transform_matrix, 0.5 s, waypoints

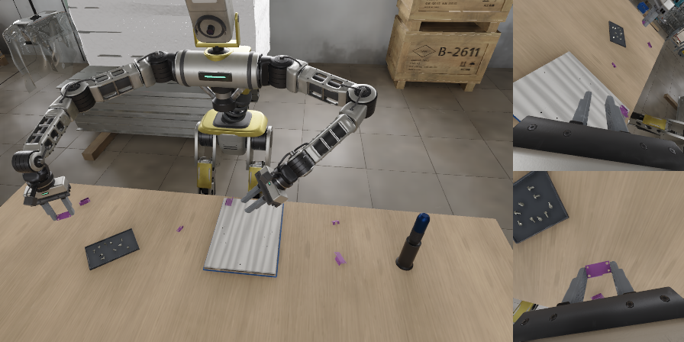R 532 -425 836, 0 7 -100, 50 -86 -6, 42. L 457 167 884, 20 -72 -67, -83 -48 27, 26. Base. Camera 1143 332 1590, -76 -15 -63, -17 99 -3
right matrix: 0.867 0.499 0.005 0.532 0.498 -0.865 0.067 -0.425 0.038 -0.056 -0.998 0.836; gripper: 0.042
left matrix: 0.512 -0.835 0.203 0.457 -0.502 -0.482 -0.718 0.167 0.697 0.266 -0.666 0.884; gripper: 0.026
base: 0.000 0.000 0.000

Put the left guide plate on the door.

right matrix: 0.985 0.172 -0.013 0.526 0.164 -0.912 0.375 -0.301 0.053 -0.371 -0.927 0.850; gripper: 0.032
left matrix: 0.724 -0.608 0.325 0.492 0.197 -0.269 -0.943 0.101 0.661 0.747 -0.075 0.903
